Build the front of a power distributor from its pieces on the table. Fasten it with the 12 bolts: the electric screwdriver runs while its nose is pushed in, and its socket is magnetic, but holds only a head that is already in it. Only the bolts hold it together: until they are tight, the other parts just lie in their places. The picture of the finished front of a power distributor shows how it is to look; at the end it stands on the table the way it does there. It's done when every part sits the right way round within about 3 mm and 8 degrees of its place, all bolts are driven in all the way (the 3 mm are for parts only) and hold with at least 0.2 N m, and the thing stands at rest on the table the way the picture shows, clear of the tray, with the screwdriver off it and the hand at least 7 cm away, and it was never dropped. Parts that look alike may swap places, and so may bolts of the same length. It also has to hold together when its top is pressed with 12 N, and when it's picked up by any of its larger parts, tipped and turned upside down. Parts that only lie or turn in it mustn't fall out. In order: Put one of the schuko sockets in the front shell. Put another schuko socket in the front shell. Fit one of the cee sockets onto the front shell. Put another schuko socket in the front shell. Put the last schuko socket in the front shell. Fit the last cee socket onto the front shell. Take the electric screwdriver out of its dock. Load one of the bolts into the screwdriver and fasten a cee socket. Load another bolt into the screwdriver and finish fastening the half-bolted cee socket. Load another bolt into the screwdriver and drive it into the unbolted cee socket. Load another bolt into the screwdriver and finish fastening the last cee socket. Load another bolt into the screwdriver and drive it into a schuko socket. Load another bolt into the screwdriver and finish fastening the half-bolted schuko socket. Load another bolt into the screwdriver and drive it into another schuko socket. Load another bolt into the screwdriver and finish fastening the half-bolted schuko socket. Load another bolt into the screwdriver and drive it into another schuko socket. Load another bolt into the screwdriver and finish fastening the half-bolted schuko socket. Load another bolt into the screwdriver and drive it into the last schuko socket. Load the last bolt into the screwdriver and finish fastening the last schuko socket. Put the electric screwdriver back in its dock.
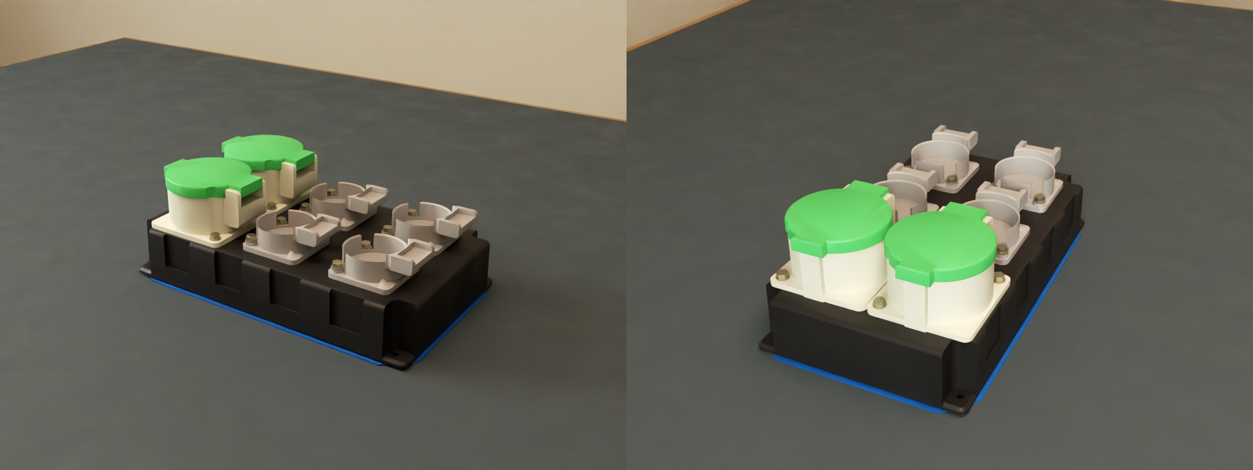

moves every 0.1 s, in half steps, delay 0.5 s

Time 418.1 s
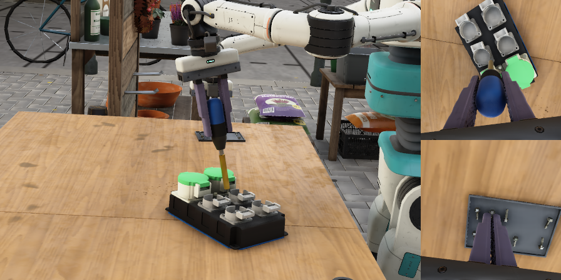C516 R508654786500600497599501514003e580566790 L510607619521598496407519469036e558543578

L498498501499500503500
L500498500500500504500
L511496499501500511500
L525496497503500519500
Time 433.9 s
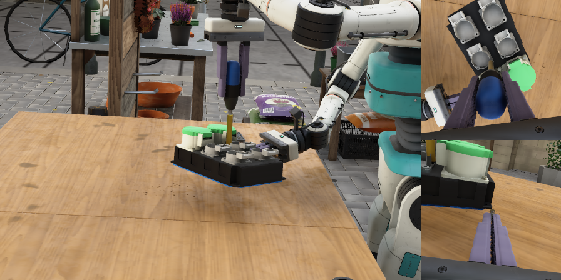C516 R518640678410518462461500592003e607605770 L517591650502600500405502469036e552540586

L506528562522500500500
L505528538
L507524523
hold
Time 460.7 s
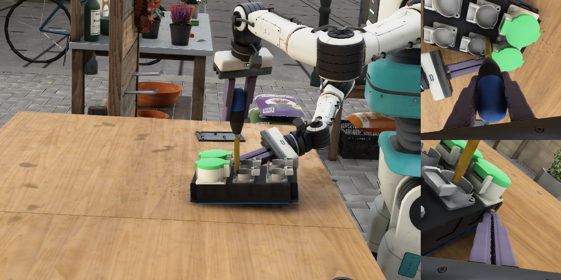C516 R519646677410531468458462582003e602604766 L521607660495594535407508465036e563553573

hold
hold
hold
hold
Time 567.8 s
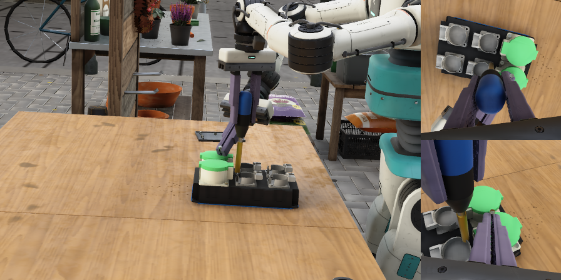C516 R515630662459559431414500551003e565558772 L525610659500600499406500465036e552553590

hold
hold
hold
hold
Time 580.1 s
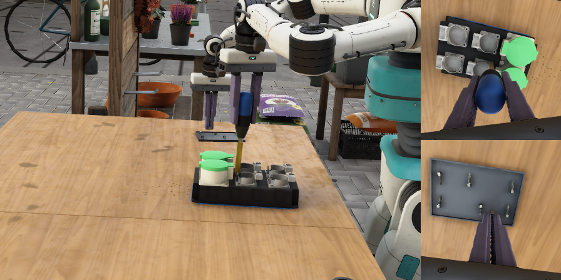C516 R508650793500600503401501485003e574546791 L526610659499600501406500465036e552554588

R498504496
R497508495
R496512493e497516495
R496516493500498500500
R496516497
R497510499500500500515
R500504500500500500508
R500502500
hold
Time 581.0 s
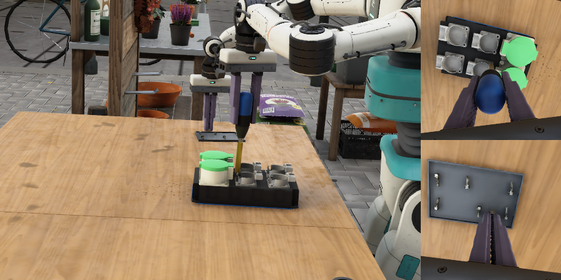C516 R508652792500600503401501485003e574548790 L526610659499600501406500465036e552553588

hold
hold
hold
R500496500
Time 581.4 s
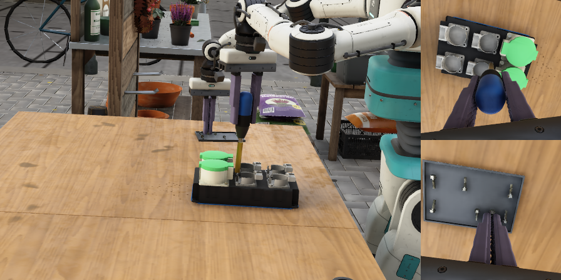C516 R507654791500600503401501484003e573550789 L526610659499600501406500465036e552553588

R500492500
R500484500
R500476500
R500476500
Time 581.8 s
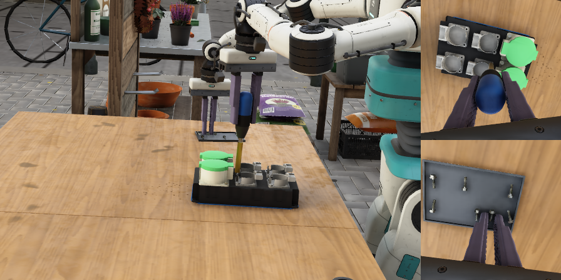C516 R507654791500600503401501484011e573550789 L526610659499600501406500465036e552553588

R500482500
R500490500
hold
hold
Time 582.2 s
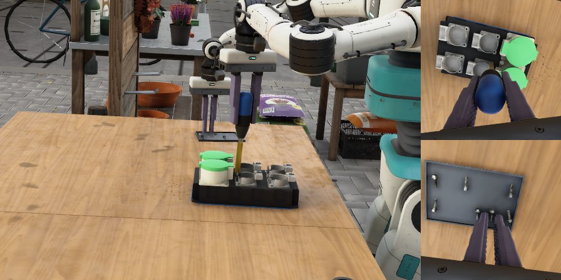C516 R508653791500600503401501484011e573549790 L526610659499600501406500465036e552553588

hold
hold
hold
hold
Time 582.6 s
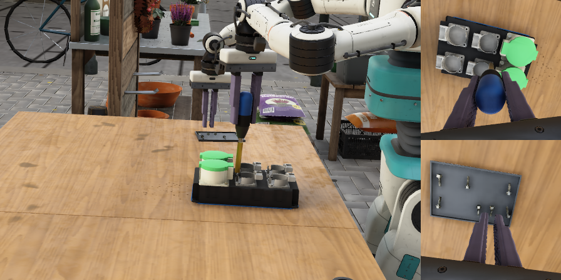C516 R508648791500600503401501484011e574546791 L526610659499600501406500465036e552553588

hold
hold
hold
hold
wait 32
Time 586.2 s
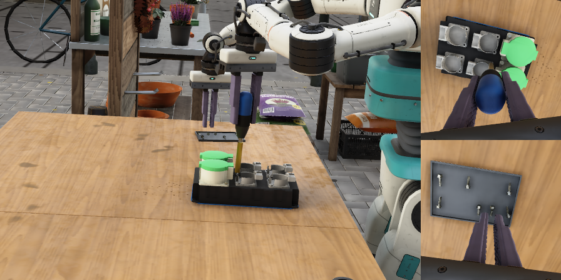C516 R508648791500600503401501484011e574546791 L526610659499600501406500465036e552553588

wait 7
R499500498
R501494488498502501500
R505488473493504504500
R510480453487506506500
R511472432481508507519
R514466415476508510500
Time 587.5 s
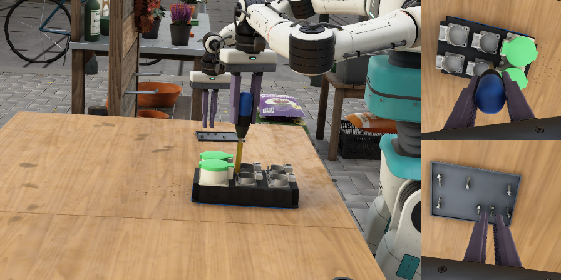C516 R508648791500600503401501484011e574546791 L526610659499600501406500465036e552553588

R516462405471510510500
R517464400470512511500
R517468400469512509500
R516472401470510508500
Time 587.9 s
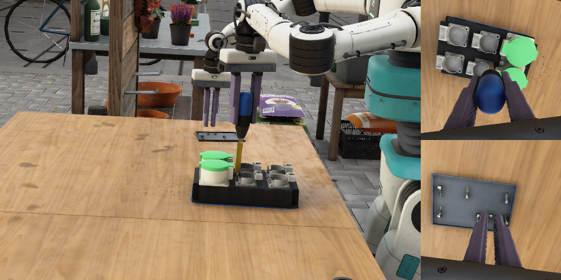C516 R509646785498600498401498487011e576543794 L526610659499600501406500465036e552553588

R515472399470510508500
R517474398468510507500
R519478399467510505500e512508510
R517480400468510507500
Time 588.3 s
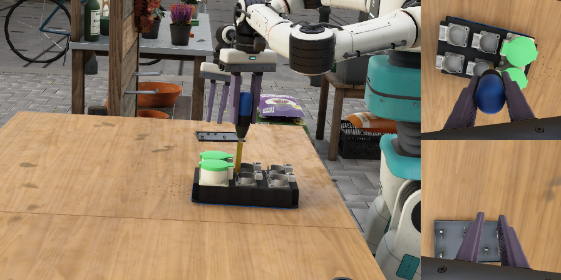C516 R512638766489597480401488496030e583539801 L526610659499600501406500465036e552553588

R515478399468508507500
R516482401467508505500
R517484403469508504500
R519486403469508504500
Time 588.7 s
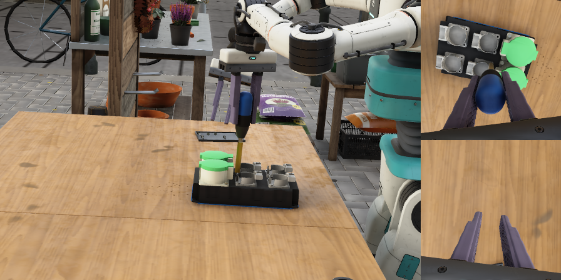C516 R515632743481590460402482507030e587540805 L526610659499600501406500465036e552553588

R519486403467508505500
R517488403466508503500e484534481
R517490403468506503500
R519494403468506503500
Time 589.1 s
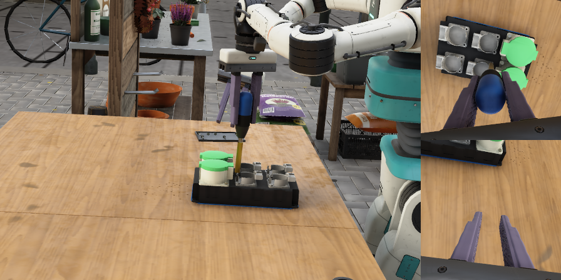C516 R519628722473577442404481519030e588543805 L526610659499600501406500465036e552554588

R520494405468506503500
R517496413470504503500
R516500423475502503500
R515506435477502503500e526598471
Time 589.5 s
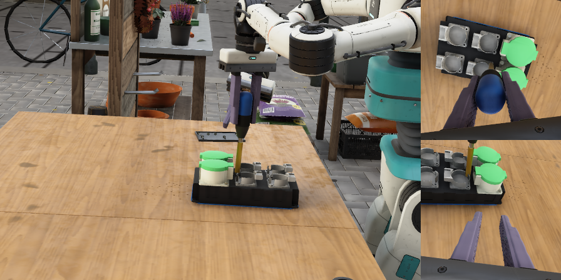C516 R523625700467560427406484529030e585549802 L526610659499600501406500465036e552553588

R512506447480502501500e536598473
R508506462487502500500
R505502478492502502500
R502500490
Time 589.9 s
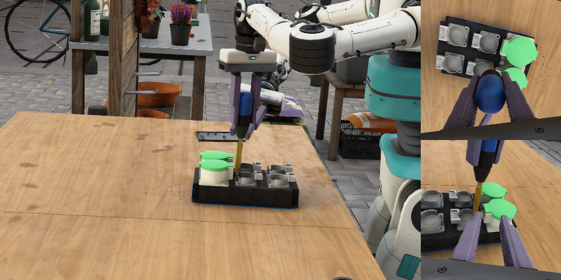C516 R526623680463541417407490536030e583563796 L526610659499600501406500465036e552553588

hold
hold
hold
hold
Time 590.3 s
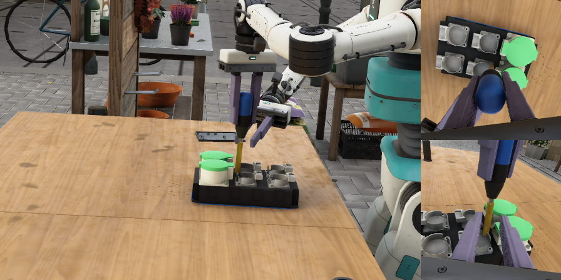C516 R529625668462529412408494538030e588581790 L526610659499600501406500465036e552554588

hold
hold
hold
hold
hold
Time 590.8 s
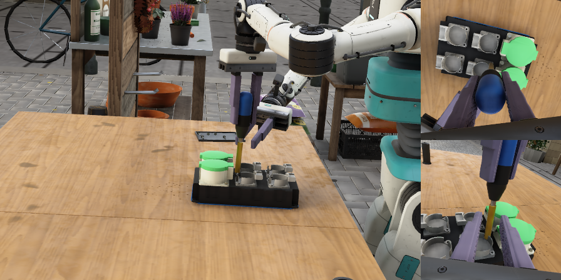C516 R529625667461527412408494539030e590584789 L526610659499600501406500465036e552554588

hold
hold
hold
hold
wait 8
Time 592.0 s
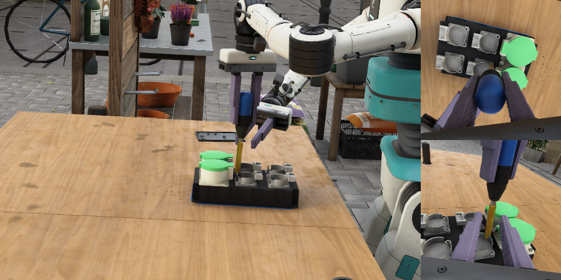C516 R529625667461527412408494539030e590583789 L526610659499600501406500465036e552554588

hold
hold
hold
hold
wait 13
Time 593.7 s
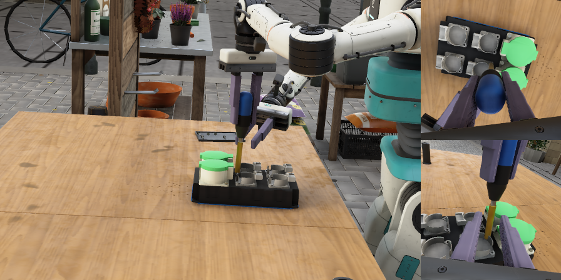C516 R529625667461527412408494539030e590583789 L526610659499600501406500465036e552554588

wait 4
R497502495
R494504487
R488508477e496514478
R484512468
R484514463
R484512468
R488510477
R491506487
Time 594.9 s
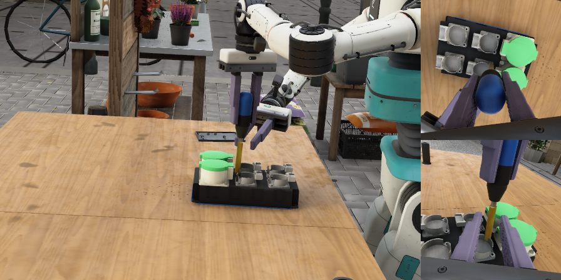C516 R528625665461527412408494538030e589584788 L526610659499600501406500465036e552554588

R494502492
hold
hold
hold
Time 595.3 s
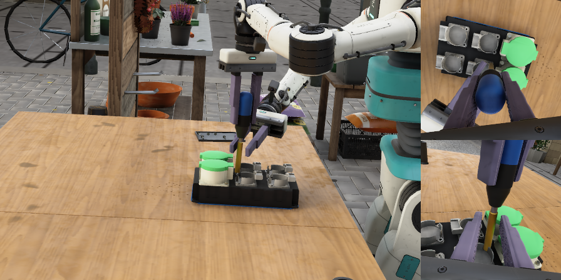C516 R525628658461527412408494538030e585586781 L526610659499600501406500465036e552554588

R500500500500500500470
hold
hold
hold
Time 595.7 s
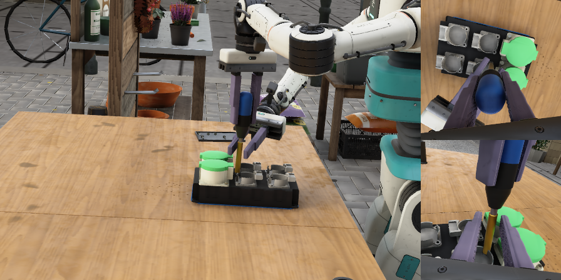C516 R524628656461527412408494539030e584586779 L526610659499600501406500465036e552554588

hold
hold
hold
hold
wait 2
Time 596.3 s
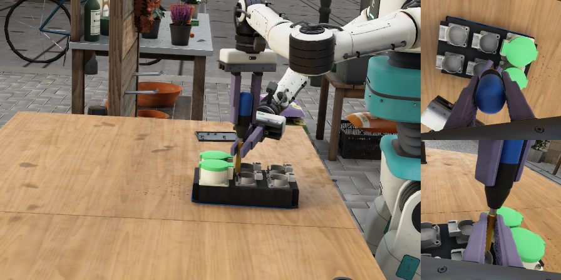C516 R524628656461527412408494539012e584586779 L526610659499600501406500465036e552554588

hold
hold
hold
hold
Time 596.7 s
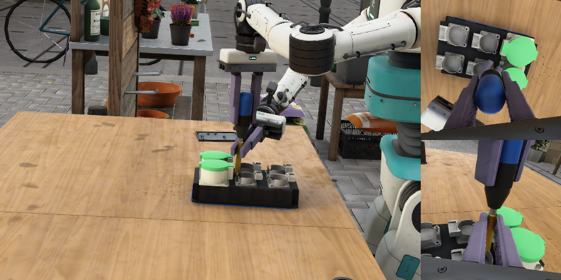C516 R524628656461527412408494539012e584586779 L526610659499600501406499465036e552554588

hold
R502500499500498500500
R502500499500494500500e532538493 L500502500
R502502499500492500500
R502502499498492501500
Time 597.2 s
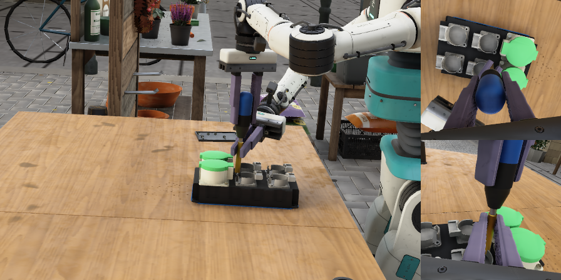C516 R524628656461527412408494539012e584586779 L526610659499600501406499465036e552554588

R502502499500490500500 L502502499
R502502499500488500500
R503502501500486500500 L503502501498500501500
R503502501498486501500
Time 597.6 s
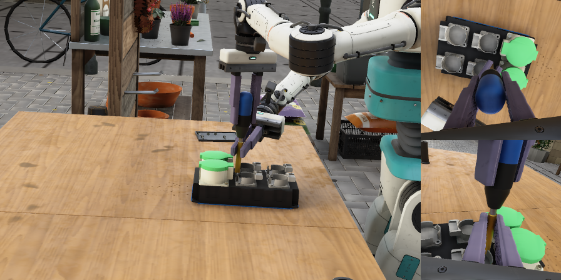C516 R524628656464528411407495536012e587590778 L526610659499600501406499465036e552554588

R503502501500490500500
hold
hold
L500502500
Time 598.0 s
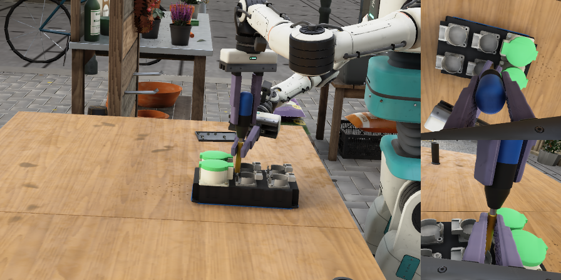C516 R525628656472528408404495528012e591595776 L526610659499600501406499465036e552554588

hold
hold
hold
R500502500500494500500
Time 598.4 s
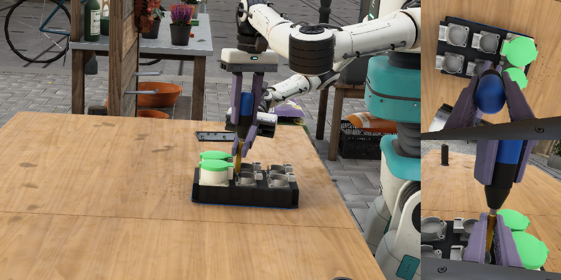C516 R525628656477527407403494522012e591597773 L526610659498600500406498465036e552554588

R503502501500488500500
R503502501500484500500
R503504501500480500500 L503502501498500501500
R504504500500476500500
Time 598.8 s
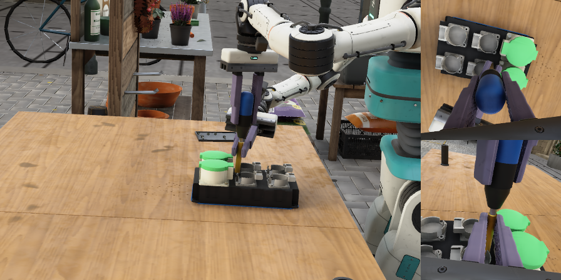C516 R525628656477527406403494522012e591597773 L526610659498600500406498465036e552554588

R504504500502474499500
R504504500502474499500 L501502502497500499500
R505504502502474499500
R505502502503474501500 L503502501
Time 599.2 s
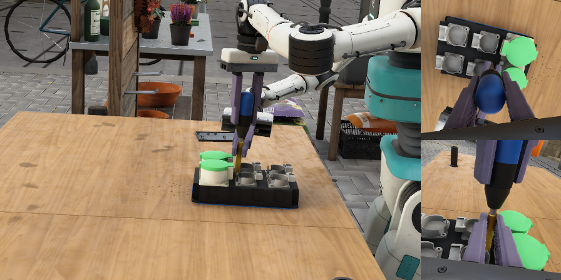C516 R525628656486527405401495513012e590597771 L526610659498600500407498465036e552554589

R505504502503476501500 L503502501498500501500
R504504503503478501500
R504504503502480499500 L501502502497500499500
R502504504502484499500
